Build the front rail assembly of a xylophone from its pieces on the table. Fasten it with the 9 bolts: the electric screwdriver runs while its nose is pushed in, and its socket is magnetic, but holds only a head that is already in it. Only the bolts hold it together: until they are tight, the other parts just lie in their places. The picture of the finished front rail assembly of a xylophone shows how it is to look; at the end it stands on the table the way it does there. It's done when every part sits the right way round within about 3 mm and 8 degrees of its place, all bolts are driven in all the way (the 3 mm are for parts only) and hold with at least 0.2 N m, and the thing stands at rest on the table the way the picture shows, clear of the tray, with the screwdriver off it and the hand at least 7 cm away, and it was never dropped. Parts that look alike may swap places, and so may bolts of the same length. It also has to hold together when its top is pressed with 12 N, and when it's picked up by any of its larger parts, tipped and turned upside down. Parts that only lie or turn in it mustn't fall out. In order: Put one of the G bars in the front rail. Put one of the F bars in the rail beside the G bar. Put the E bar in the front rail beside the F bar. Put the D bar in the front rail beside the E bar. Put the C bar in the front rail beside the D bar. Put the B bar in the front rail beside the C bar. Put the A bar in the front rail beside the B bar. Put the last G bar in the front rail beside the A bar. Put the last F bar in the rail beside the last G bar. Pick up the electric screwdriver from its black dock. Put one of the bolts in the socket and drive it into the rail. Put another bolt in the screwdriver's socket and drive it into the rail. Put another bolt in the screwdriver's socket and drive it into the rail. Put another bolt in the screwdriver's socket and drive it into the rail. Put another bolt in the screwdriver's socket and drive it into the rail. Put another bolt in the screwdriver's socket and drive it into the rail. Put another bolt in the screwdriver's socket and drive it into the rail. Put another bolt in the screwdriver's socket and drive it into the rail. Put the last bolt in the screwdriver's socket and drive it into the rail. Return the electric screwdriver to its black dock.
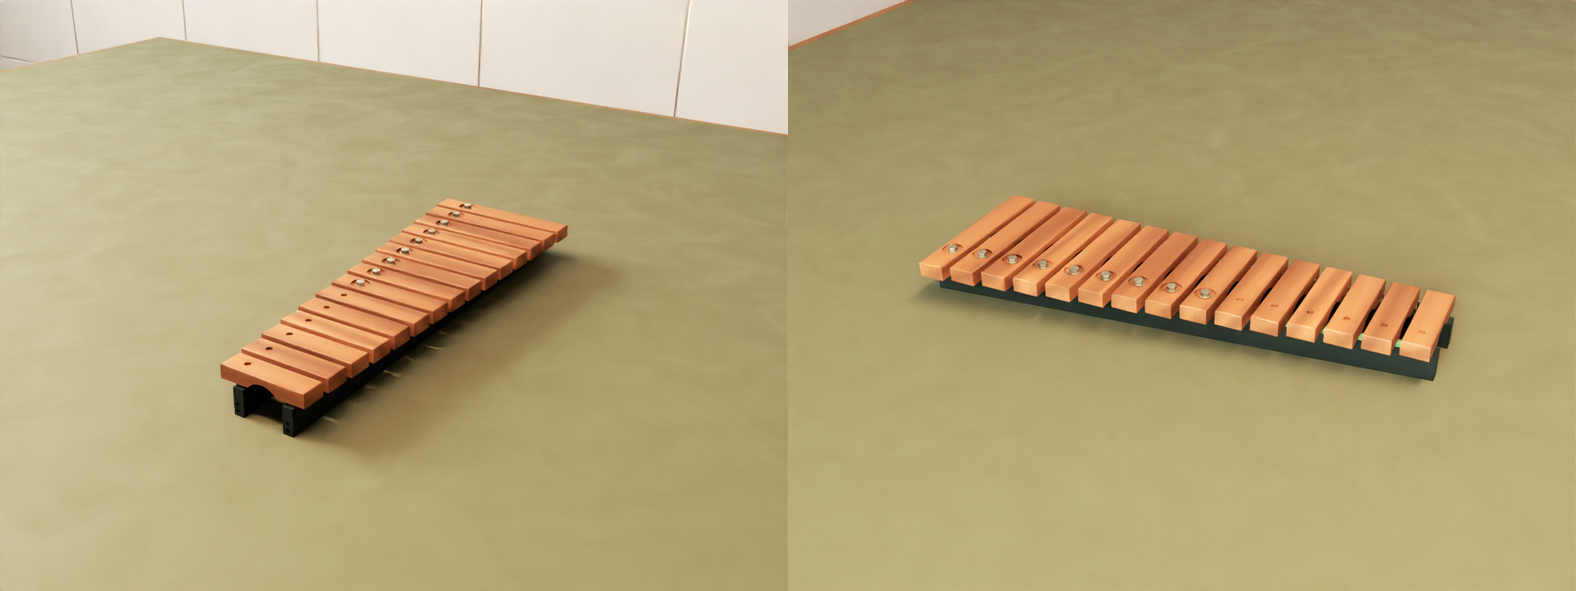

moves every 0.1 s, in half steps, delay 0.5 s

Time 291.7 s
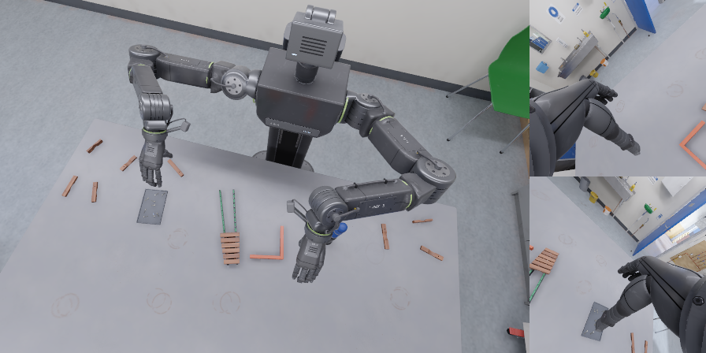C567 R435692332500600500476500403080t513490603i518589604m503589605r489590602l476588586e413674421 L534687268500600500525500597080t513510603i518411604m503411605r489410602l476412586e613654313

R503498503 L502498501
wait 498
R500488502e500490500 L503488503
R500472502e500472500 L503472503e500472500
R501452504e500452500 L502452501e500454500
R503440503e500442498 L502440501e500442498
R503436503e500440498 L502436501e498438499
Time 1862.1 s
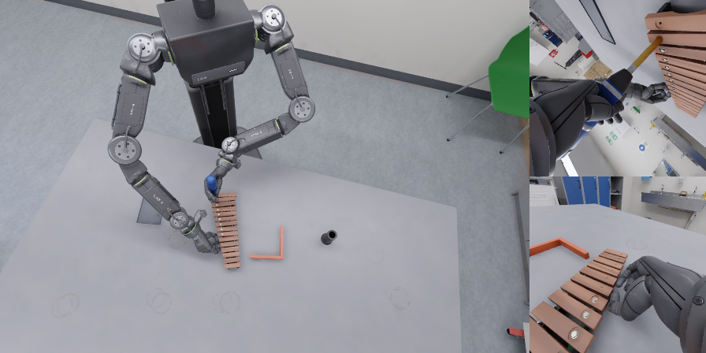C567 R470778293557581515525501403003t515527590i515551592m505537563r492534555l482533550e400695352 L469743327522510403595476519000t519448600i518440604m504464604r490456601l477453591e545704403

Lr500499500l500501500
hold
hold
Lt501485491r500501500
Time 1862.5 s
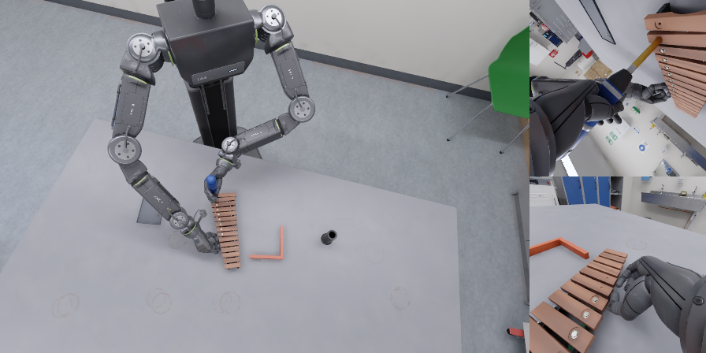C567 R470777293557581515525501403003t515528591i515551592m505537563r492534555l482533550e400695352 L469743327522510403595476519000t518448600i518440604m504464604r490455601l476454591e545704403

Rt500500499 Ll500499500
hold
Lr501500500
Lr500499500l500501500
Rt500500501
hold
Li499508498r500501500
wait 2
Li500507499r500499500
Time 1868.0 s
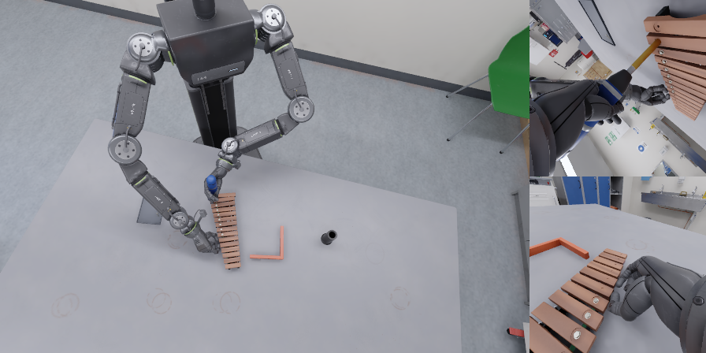C567 R470777293557581515525501403003t514527590i515551592m505537563r492534555l482533550e400695352 L469744328522511403595476519000t518449600i517440604m503464604r490456601l476453592e544705403

Lr500501500
L500502502t501485491
Ll501500500
L499502504r500499500
Lt501486492
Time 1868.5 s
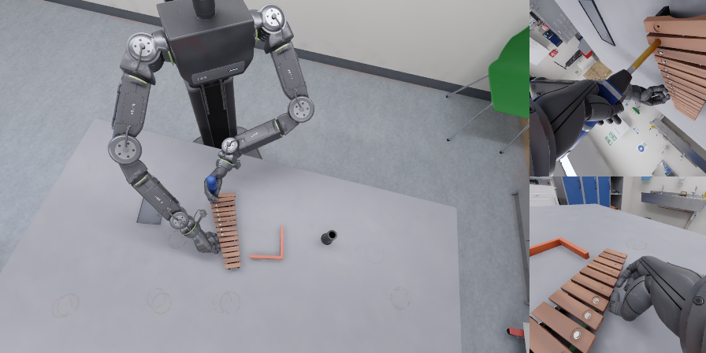C567 R470777293557581515525501403003t514527590i515551592m505537563r492534555l482533550e400695352 L469745328522511403595476519000t518449600i517440604m503464604r490456601l476453592e544705403

L501504504l501501499
Lr500501500
L503504503
Rt501501500 Ll500501500
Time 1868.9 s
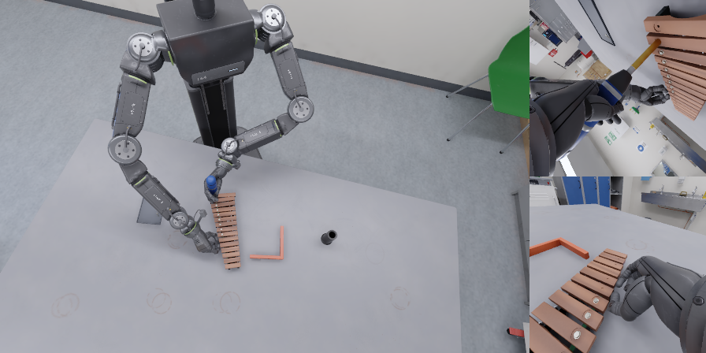C567 R470777293557581515525501403003t514527590i515551592m505537563r492534555l482533550e400695352 L469745327522511403595476519000t518448600i517440604m503464604r489456601l475452592e544705403

L502504501r501500500
Lr500499500
Ll500499500
Lr500501500
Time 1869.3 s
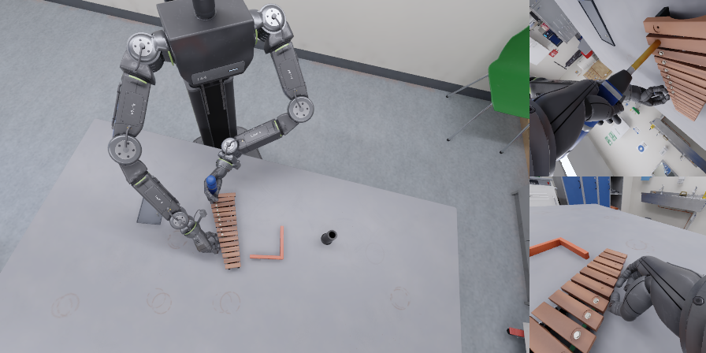C567 R470777293557581515525501403003t514527590i515551592m505537563r492534555l482533550e400695352 L469745328522511403595476519000t518449600i517440604m503464604r489456601l476453591e544705403

Rt500500501 L500498502500500500500
Ll500501500
L500498502500500500500r500499500
Lr500498500
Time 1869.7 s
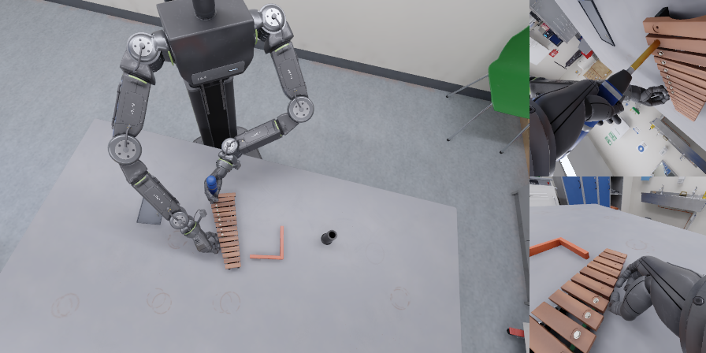C567 R470777293557581515525501403003t515528590i515551592m505537563r492534555l482533550e400695352 L469745327522511403595476519000t518449600i517440604m503464604r490456601l476454591e544705403

Lr500499500l501500500
Rt501500500 Lr500501500
L503498503r500502499
L501492504
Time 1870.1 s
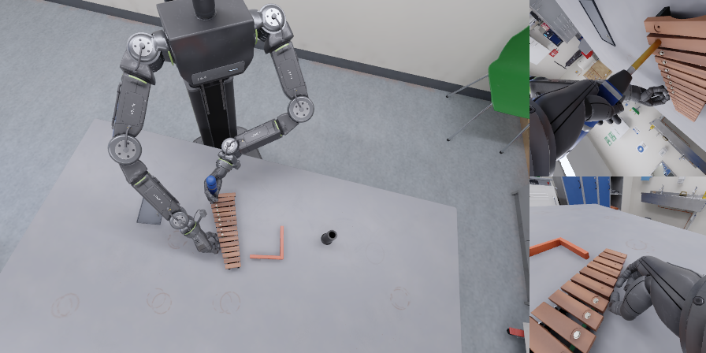C567 R470777293557581515525501403003t514528591i515551592m505537563r492534555l482533550e400695352 L469745327522512403595477519000t518449600i517440604m503464604r490456601l476453591e544705403

Rt501499500 L501488504
hold
L500492502t500484490i500507498l500501500
Li500508498
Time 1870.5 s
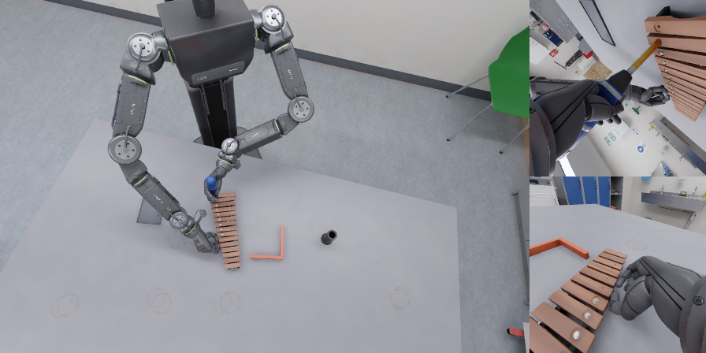C567 R470777293557581515525501403003t514528591i515551592m505537563r492534555l482533550e400695352 L469745327522512403595476518000t518449600i517440604m503464604r490455602l476453591e544705403

Rt499500500 Lt500485491
hold
Lt499487492m501504498r500501500
Lt499486492
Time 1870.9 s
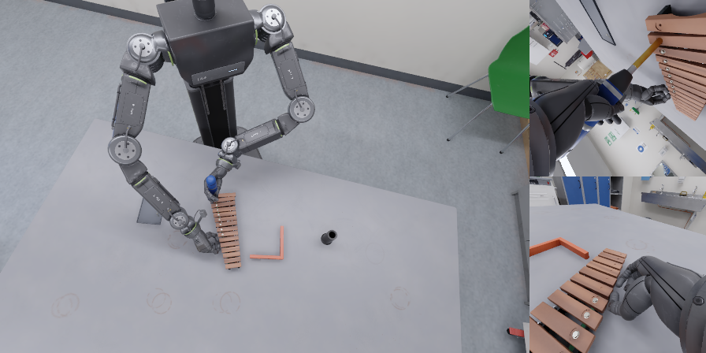C567 R470778293557581516525501403003t515527591i515551592m505537563r492534555l482533550e400695352 L469744327522511403595476519000t519449600i517440604m503464604r490456601l476453591e545704403

hold
hold
hold
Lt500485491
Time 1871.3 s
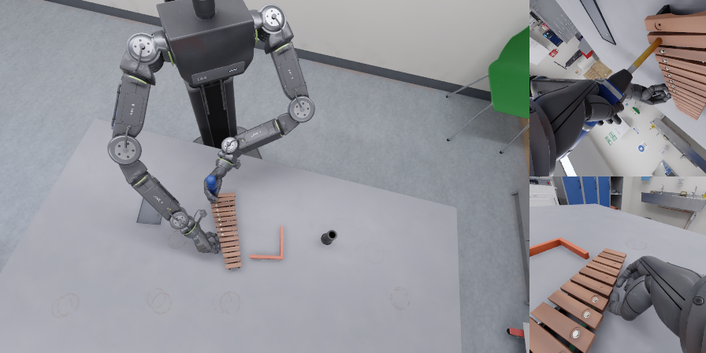C567 R470777293557581515525501403004t515527591i515551592m505537563r492534555l482533550e400695352 L469743327522511403595476519000t519448600i517440604m503465604r490456601l476454591e544704403

hold
hold
hold
hold
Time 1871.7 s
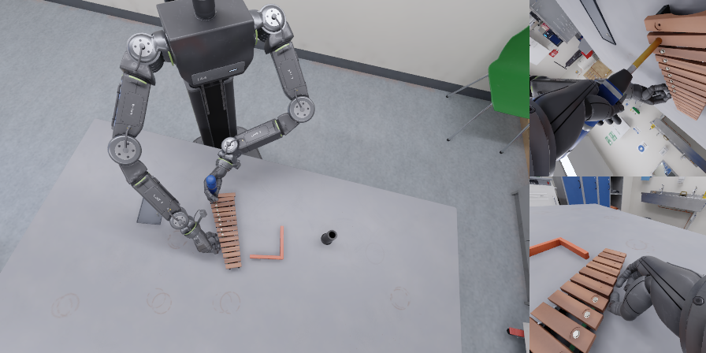C567 R470777293557581515525501403004t514527591i515551592m505537563r492534555l482533550e400695352 L469743327522511403595476519000t518449600i517440604m503465604r490457601l476454591e544704403

Lt499486492
hold
hold
hold
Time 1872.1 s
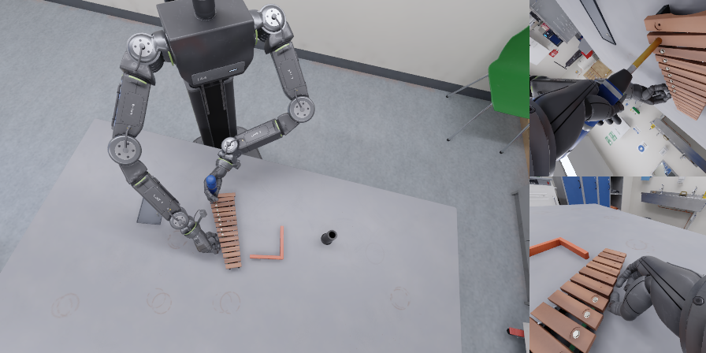C567 R470777293557581515525501403004t514527591i515551592m505537563r492534555l482533550e400695352 L469743327522511403595476519000t519448600i517440604m503465604r490457601l476454591e544704403

hold
hold
hold
Ll499500500
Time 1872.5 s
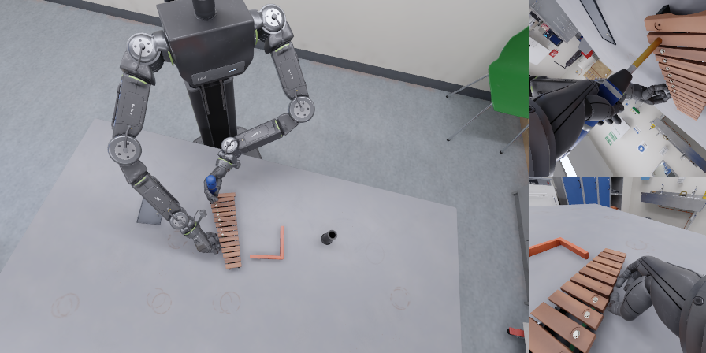C567 R470777293557581515525501403004t514527591i515551592m505537563r492534555l482533550e400695352 L469743327522511403595476519000t518449600i517440604m503465604r490457601l476454591e544704403

hold
L505498503501500504500
L515498502503500512500
L525500500506500523500l501500500
